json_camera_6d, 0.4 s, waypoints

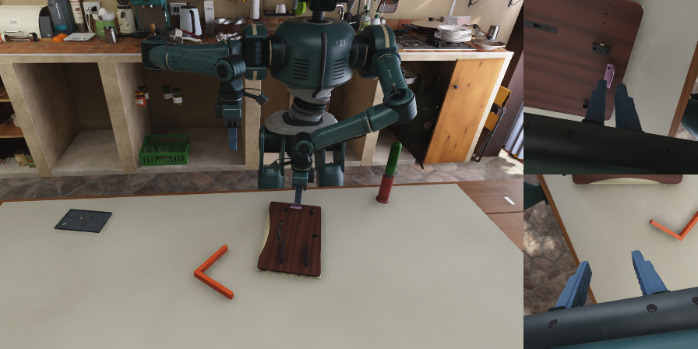R -83 -97 1015, -2 83 55, 8 55 -83, 54. L 124 81 1205, -2 84 55, 14 -54 83, 13. Base. Camera 1543, 2 -83 -55
{"right": {"position": [-0.083, -0.097, 1.015], "rotation": [0.996, -0.031, 0.081, 0.085, 0.549, -0.831], "gripper": 0.054}, "left": {"position": [0.124, 0.081, 1.205], "rotation": [-0.989, -0.094, 0.110, 0.143, -0.541, 0.829], "gripper": 0.013}, "base": [0.000, 0.000, 0.000]}

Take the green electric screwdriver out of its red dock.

{"right": {"position": [-0.083, -0.097, 1.016], "rotation": [0.996, -0.031, 0.081, 0.085, 0.549, -0.831], "gripper": 0.054}, "left": {"position": [0.130, 0.076, 1.201], "rotation": [-0.990, -0.093, 0.110, 0.143, -0.542, 0.828], "gripper": 0.013}, "base": [0.000, 0.000, 0.000]}
